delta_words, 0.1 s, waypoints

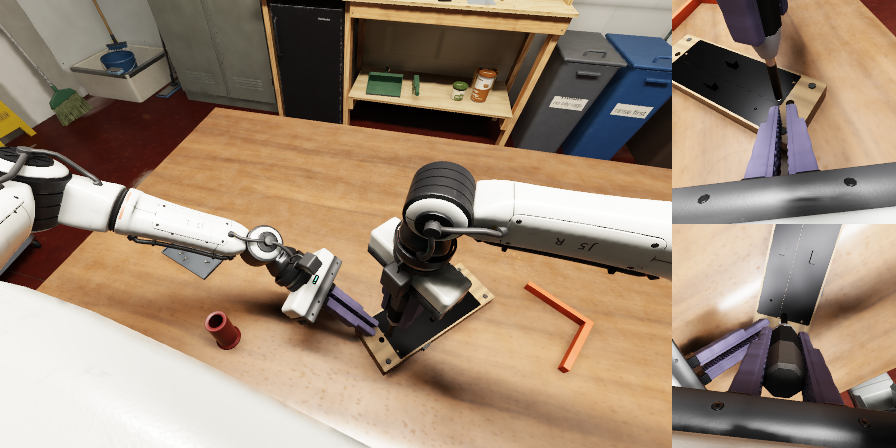R 101 468 204, 0 100 0, 60 0 -80, 30. L 63 567 217, 74 61 -30, -38 1 -92, 7. Base. Head 23 50. Camera 612, 0 77 64, 100 0 0

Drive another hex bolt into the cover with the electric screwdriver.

R up 20 cw 1 close 10 L left 3 up 1 away 2 tipleft 1 open 1 B500500500 E496500
